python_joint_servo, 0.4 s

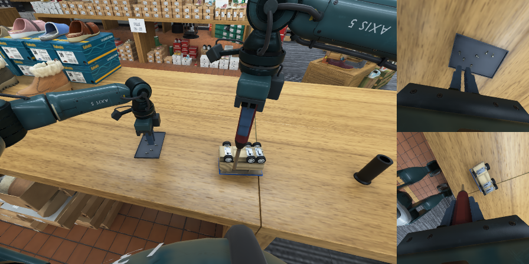R joints 107 18 -85 96 -73 98 -2, 406 -19 275, -1 0 -100, 99 -14 -1, 29. L joints 79 50 -88 88 -97 84 143, 508 287 63, 0 0 -100, 97 26 0, 9. Torso joints 331. Base. Head 13 42. Camera 111 18 506, 72 16 -67, 22 -98 0
right.servo_j([1.861, 0.318, -1.480, 1.683, -1.268, 1.716, -0.029])
right.gripper.move(0.029)
left.servo_j([1.380, 0.875, -1.532, 1.531, -1.689, 1.461, 2.493])
left.gripper.move(0.009)
torso.move(0.331)
base.move(0.000, 0.000, 0.000)
head.move(0.220, 0.734)

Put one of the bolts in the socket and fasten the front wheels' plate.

right.servo_j([1.863, 0.318, -1.479, 1.683, -1.267, 1.717, -0.029])
right.gripper.move(0.000)
left.servo_j([1.355, 0.866, -1.539, 1.520, -1.705, 1.432, 2.494])
head.move(0.219, 0.734)
